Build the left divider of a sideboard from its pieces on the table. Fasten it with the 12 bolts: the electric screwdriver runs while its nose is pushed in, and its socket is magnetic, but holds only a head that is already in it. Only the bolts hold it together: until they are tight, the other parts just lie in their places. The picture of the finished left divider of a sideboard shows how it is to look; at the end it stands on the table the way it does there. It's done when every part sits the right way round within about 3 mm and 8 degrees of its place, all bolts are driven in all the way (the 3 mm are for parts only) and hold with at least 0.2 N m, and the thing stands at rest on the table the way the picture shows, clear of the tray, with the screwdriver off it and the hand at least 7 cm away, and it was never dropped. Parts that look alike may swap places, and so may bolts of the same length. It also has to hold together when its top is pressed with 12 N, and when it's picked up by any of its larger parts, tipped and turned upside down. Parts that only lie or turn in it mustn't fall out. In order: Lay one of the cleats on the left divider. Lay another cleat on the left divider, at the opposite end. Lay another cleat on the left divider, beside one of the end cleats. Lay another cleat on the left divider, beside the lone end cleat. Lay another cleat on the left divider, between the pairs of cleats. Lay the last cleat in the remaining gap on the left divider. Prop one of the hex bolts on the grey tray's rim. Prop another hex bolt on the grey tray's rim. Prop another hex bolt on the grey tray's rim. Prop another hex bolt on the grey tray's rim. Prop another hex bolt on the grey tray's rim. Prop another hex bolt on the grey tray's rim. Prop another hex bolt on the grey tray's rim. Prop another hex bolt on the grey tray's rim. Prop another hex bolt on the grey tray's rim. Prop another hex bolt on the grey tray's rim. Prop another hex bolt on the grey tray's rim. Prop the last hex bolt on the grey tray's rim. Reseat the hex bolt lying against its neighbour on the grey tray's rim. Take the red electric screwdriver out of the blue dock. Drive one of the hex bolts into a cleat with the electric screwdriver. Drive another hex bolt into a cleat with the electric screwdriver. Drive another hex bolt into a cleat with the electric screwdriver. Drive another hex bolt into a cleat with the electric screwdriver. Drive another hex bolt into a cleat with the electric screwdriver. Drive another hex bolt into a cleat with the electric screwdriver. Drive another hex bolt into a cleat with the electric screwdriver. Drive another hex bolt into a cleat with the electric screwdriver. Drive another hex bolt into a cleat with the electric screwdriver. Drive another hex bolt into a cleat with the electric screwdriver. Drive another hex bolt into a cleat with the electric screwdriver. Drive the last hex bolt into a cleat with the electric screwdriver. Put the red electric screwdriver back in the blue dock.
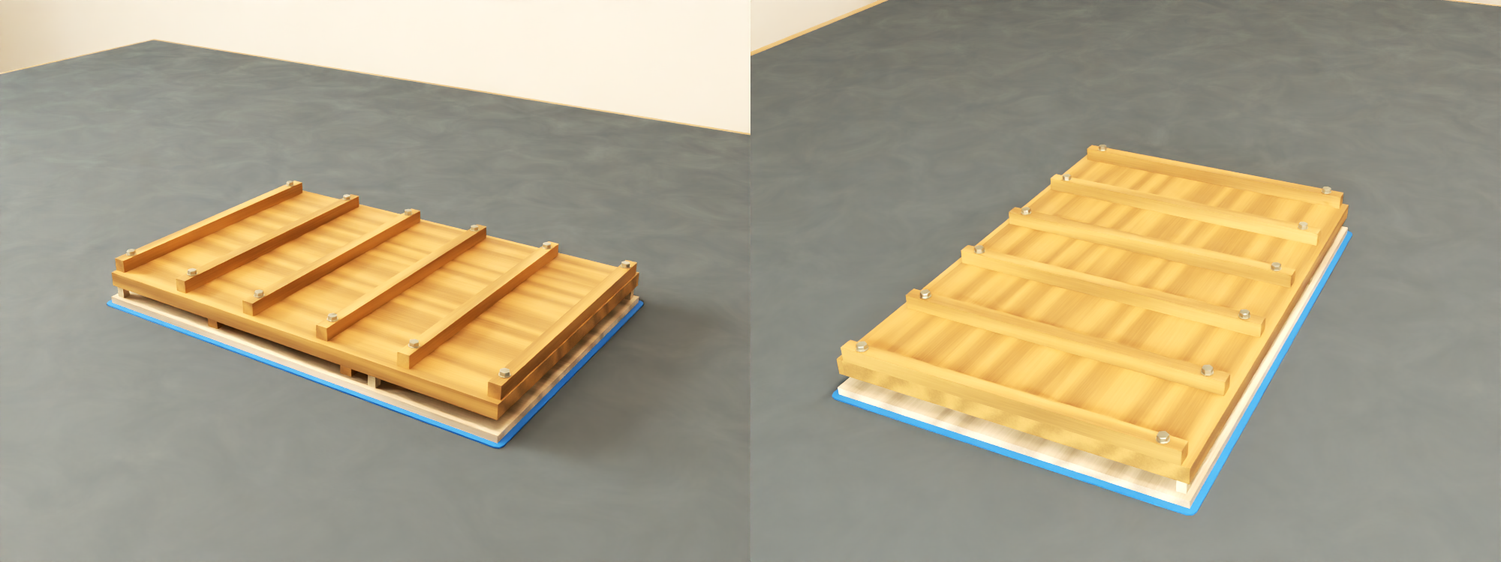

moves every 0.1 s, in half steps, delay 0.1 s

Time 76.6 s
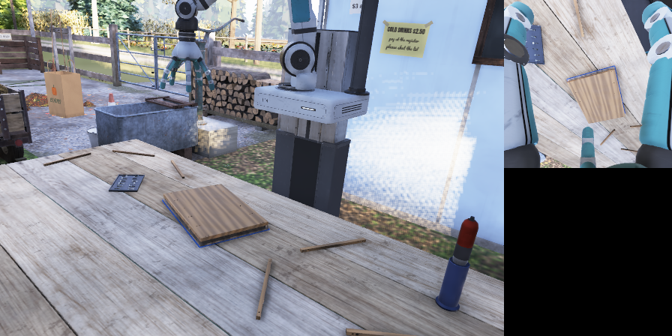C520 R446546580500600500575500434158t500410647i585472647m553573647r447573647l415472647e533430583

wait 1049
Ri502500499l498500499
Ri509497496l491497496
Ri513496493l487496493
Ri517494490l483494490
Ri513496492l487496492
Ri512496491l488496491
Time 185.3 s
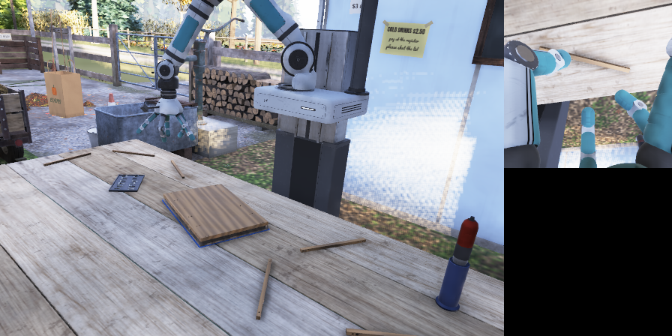C520 R427599591501600500535500594070t500457646i612463629m525535645r475535645l388463629e485453588

R488540508500590500500
R492534507500576500500
R496524506501558502500
R499512503501530502500
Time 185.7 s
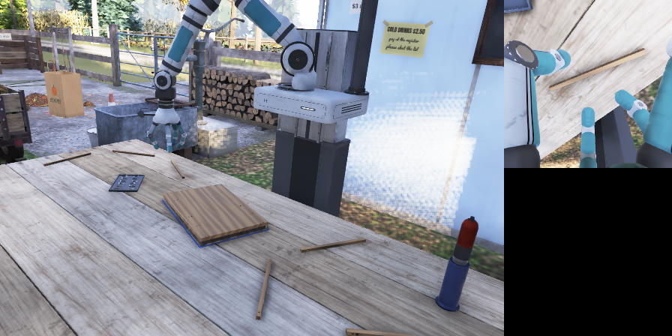C520 R424608593501600500585500552070t500457646i612463629m525535645r475535645l388463629e478459589

hold
hold
hold
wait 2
R502508499
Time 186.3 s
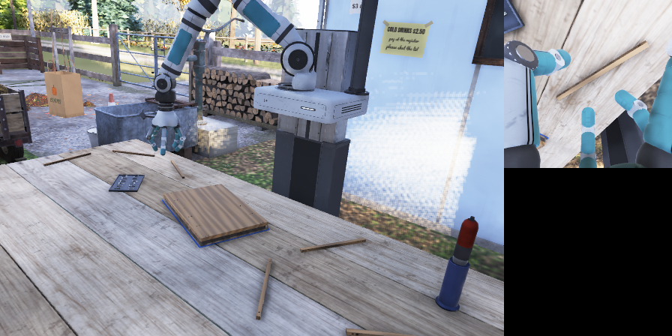C520 R423610593500600500591500540070t500457646i612463629m525535645r475535645l388463629e477461589

R502524499e500526500
R502538499e504542499
R503542501e506546500
R503532501e506538500
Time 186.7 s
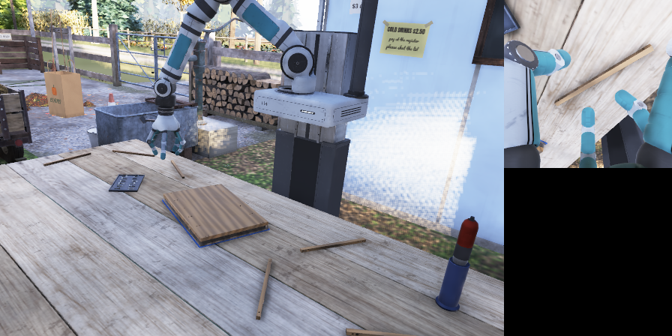C520 R423615593500600500591500541070t500457646i612463629m525535645r475535645l388463629e476466589

R503518501
hold
hold
R502500499
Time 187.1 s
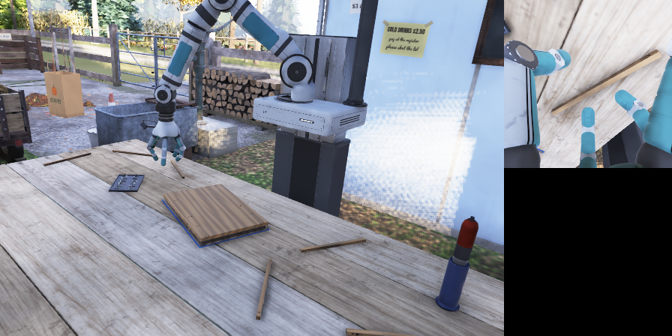C520 R423620593500600500591500541070t500457646i612463629m525535645r475535645l388463629e477471589

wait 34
Rt500500499m500499499r500499499
R504502501t500504495m498496495r502496495
R509506501t500507491m496494491r504494491
R513508502t500510489m494492489r506492489
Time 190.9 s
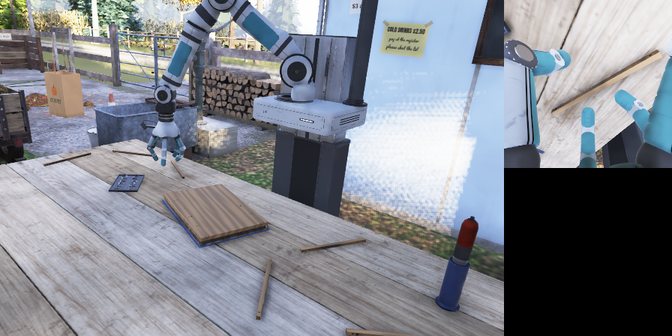C520 R423620593500600500591500541067t500458644i612463629m524533644r476533644l388463629e477471589

R514506504t500511491m494492492r506492492
R514508504t500510495m493491496r507491496
R514508504m493491498r507491498
R513508502500502500500m496495499r504495499
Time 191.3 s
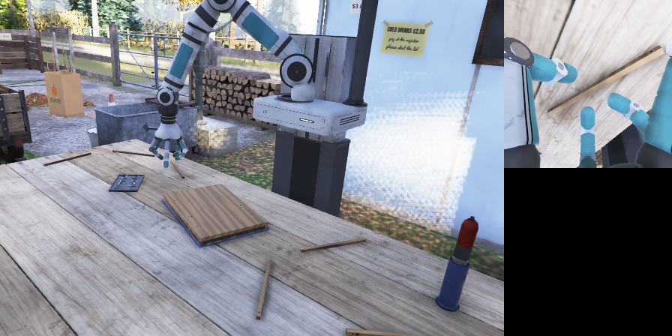C520 R426622594500600500591500541043t500471633i612463629m517524633r482524633l388463629e476471590

R511508502t500502500m497495500r503495500
R511508502t500504500m497496500r503496500
R513508502t500506500m498497500r502497500
R515508501
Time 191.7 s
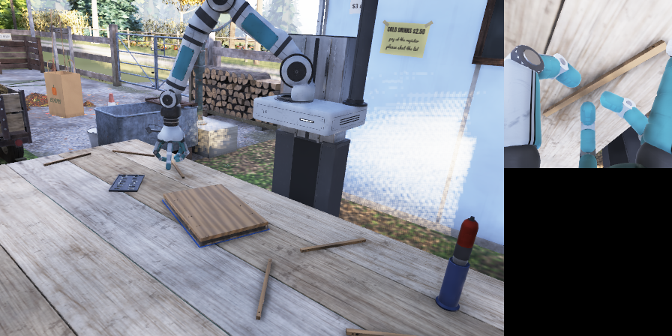C520 R428625594500600500592500540029t500475633i612463629m513517633r487517633l388463629e476472590

R514508504t500500499m499499499r501499499
R514508504t500502498i498501502m498497498r502497498l502501502
R513508502t500504497i494502505m497496497r503496497l506502505
R511508502m497496497r503496497
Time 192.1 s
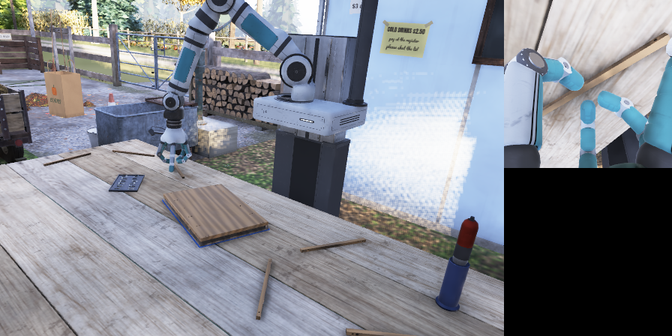C520 R431627595500600500592500540023t500479632i612463630m511515632r489515632l388463630e475473591

R511508502i494502505l506502505
R509506501t500499502i505499496m502503502r498503502l495499496
Rt500498503
R503498501
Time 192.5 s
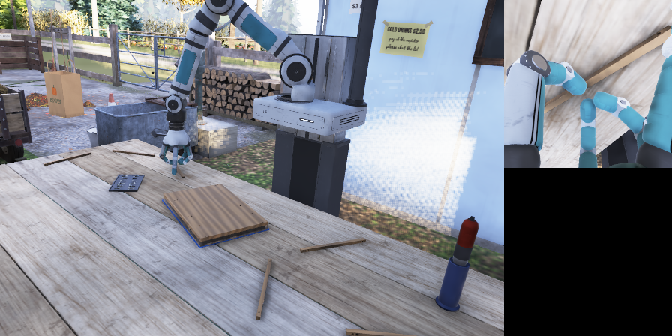C520 R433629595500600500592500540015t500483630i607465634m509512630r491512630l393465634e475473591

hold
hold
R502498499
R502504499
R503516501
